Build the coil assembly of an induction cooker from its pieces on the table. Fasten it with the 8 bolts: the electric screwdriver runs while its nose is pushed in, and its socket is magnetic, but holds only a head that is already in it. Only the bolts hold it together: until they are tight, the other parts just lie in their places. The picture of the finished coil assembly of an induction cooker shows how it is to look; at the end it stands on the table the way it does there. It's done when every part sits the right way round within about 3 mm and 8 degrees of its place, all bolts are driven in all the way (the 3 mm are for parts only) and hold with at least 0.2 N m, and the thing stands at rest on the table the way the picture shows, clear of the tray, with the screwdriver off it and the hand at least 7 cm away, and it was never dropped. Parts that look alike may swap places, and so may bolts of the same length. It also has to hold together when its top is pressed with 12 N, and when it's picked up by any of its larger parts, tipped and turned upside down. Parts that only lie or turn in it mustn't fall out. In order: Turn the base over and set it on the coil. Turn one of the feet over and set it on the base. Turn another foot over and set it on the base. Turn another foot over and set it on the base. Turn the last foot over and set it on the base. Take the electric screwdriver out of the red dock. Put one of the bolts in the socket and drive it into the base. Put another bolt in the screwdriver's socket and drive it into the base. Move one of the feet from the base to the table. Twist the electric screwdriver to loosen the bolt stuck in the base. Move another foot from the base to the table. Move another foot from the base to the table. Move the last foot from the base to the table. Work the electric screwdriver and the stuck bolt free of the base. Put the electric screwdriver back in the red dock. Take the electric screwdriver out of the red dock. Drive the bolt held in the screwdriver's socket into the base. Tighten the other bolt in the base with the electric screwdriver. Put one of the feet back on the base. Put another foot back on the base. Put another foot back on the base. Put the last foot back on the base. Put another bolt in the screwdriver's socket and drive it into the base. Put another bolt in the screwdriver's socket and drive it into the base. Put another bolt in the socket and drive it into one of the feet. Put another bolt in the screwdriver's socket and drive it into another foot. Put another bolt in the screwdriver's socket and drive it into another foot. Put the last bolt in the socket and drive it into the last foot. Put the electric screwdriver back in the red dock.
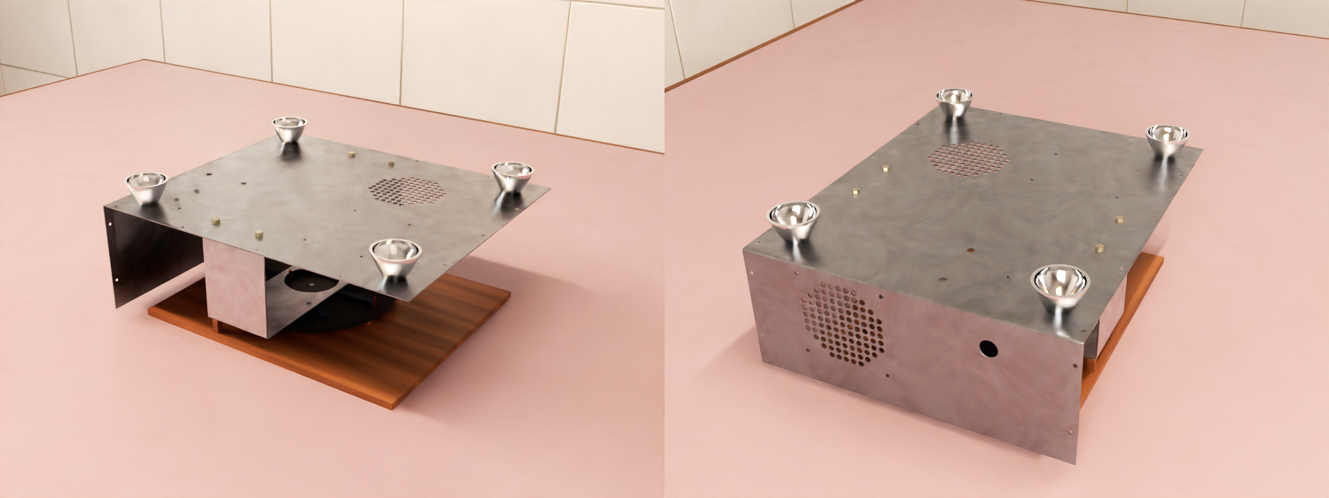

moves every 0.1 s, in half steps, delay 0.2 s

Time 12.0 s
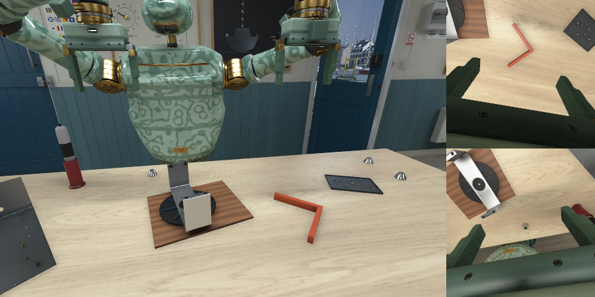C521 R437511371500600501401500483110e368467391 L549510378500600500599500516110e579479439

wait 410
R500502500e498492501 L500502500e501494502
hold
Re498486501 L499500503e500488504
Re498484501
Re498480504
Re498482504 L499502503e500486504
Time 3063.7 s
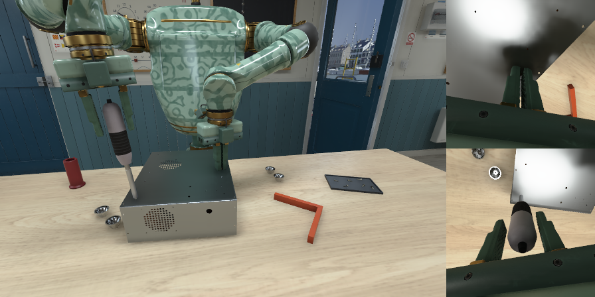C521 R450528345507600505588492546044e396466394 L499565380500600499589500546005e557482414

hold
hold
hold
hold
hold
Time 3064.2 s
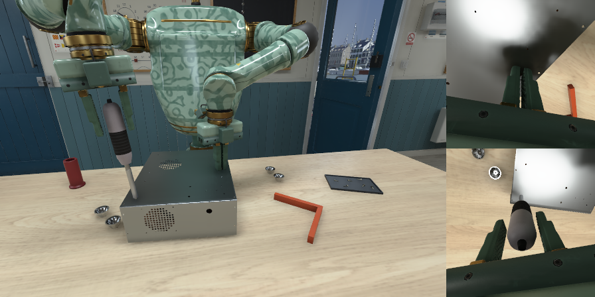C521 R450528345507600505588492546044e396466394 L499565380500600499589500546005e557482414

hold
hold
hold
hold
hold
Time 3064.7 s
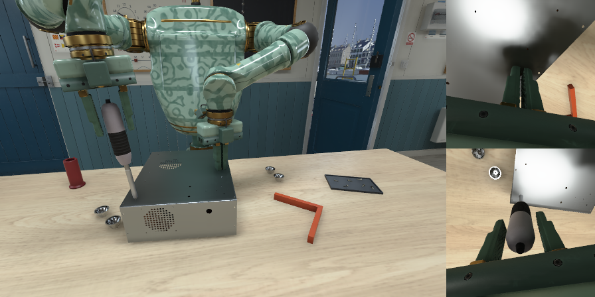C521 R450528345507600505588492546044e396466394 L499565380500600499589501546005e557482414

hold
hold
hold
hold
hold
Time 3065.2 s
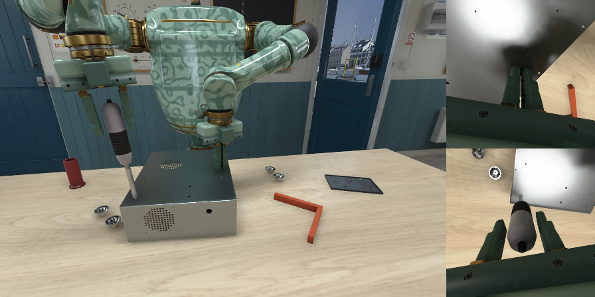C521 R450528345507600505588492546044e396466394 L499565380500600499589501546005e557482414

hold
hold
hold
hold
hold
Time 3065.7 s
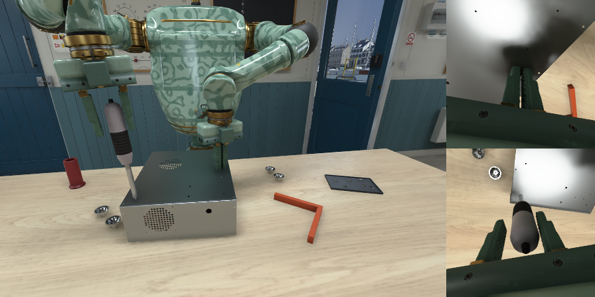C521 R450528345507600505588492546044e396466394 L499565380500600499589501546005e557482414

hold
hold
hold
hold
hold
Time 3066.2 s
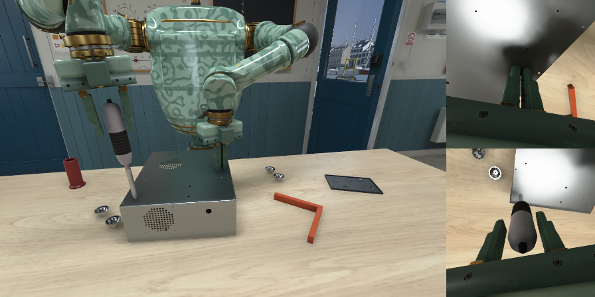C521 R450528345507600505588492546044e396466394 L499565380500600499589501546005e557482414

hold
hold
hold
hold
hold
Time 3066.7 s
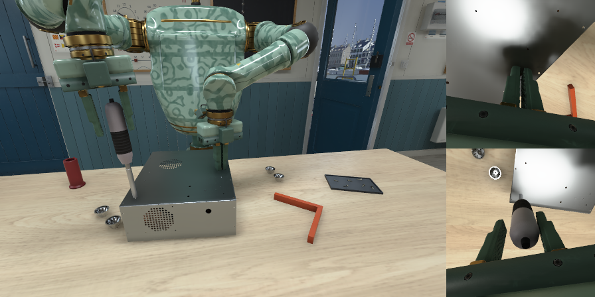C521 R450528345507600505588492546044e396466394 L499565380500600499589501546005e557482414

hold
hold
hold
hold
hold
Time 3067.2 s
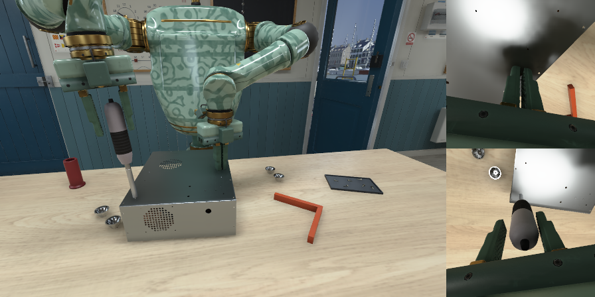C521 R450528345507600505588492546044e396466394 L499565380500600499589501546005e557482414

R499502498500502500510
R499504498500516500500
R499504498501530502500
R502506499501534502500
R502506499500536500500
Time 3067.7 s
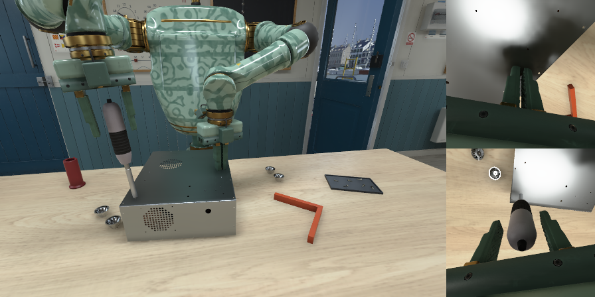C521 R450529346507600504593492535054e395467394 L499565380500600499589500546005e557482414

R501506497500536500500
R502506499501534502500
R502506499501534502500
R499508498502536499500
R499510498502536499500
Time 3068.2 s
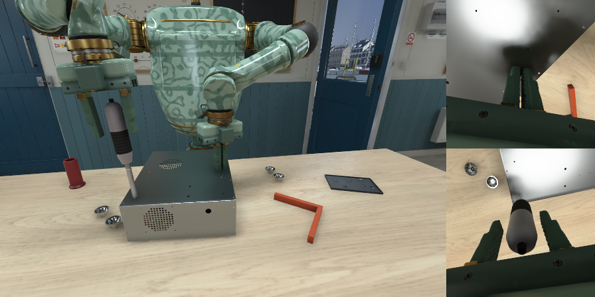C521 R451530346507600502600493502054e395469394 L499565380500600499589501546005e557482414

R502508499500536500500
R503506498500534500500
R503506498500534500500
R502504499503536501500
R500500500503536501500
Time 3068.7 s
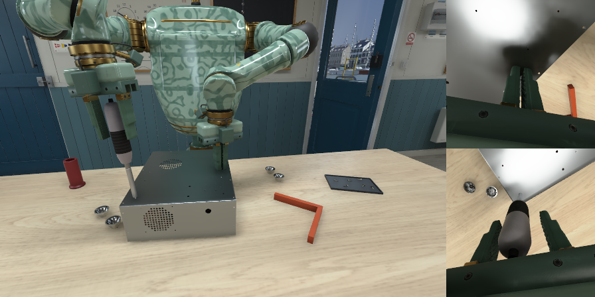C521 R451532346508600500596492471054e393471395 L499565380500600499589501546005e557482414

R502500499502534499500
R501500497503534498500
R501500497504534500500
R501500497503536501500
R501502497503536501500
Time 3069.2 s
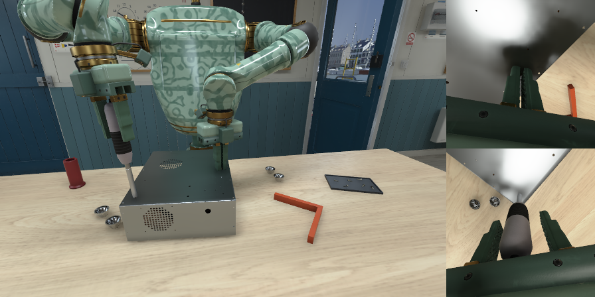C521 R451532346508600500578494438054e393472395 L499565380500600499589500546005e557482414

R499502498504536500500
R500502500504536500500
R499500498503534501500
R499500498503534501500
R499500498503536501500
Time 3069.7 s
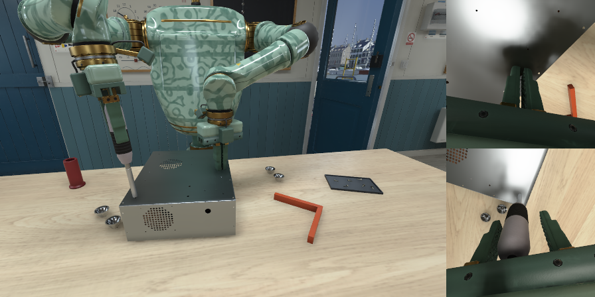C521 R451532346508600500552496415054e393473395 L499565380500600499589501546005e557482414

R501502497503536501500
R501502497502534499500
R502502499503534498500
R502500499504534500500
R501500497503536501500
